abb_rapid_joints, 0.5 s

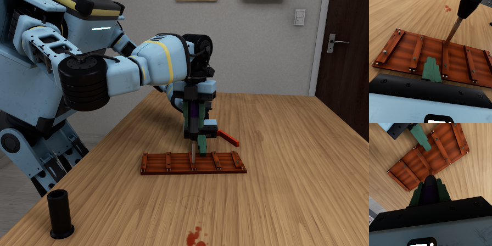R joints 91 44 -63 102 75 -102 -27, 508 -244 147, 1 1 -100, 98 -20 1, 30. L joints 73 5 -71 67 -96 32 -45, 532 -165 23, 17 -85 -50, -98 -19 -1, 0. Torso joints 420. Base. Camera 581 -1079 431, -11 94 -32, 99 12 1
T_ROB_R: MoveAbsJ [90.8,44.3,-63.4,101.7,74.8,-101.5,-26.8], vmax, fine, tool0;
T_ROB_R: g_MoveTo 29.5;
T_ROB_L: MoveAbsJ [72.7,5.1,-70.9,66.9,-96.3,32.3,-45.1], vmax, fine, tool0;
T_ROB_L: g_MoveTo 0.0;
Set_torso [420.0];
Set_base [0.0,0.0,0.0];

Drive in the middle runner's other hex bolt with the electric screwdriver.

T_ROB_R: MoveAbsJ [90.4,44.2,-63.5,101.2,74.5,-101.1,-27.1], vmax, fine, tool0;
T_ROB_R: g_MoveTo 0.0;
T_ROB_L: MoveAbsJ [72.7,4.5,-71.6,65.1,-96.6,33.1,-45.1], vmax, fine, tool0;
T_ROB_L: g_MoveTo 0.1;
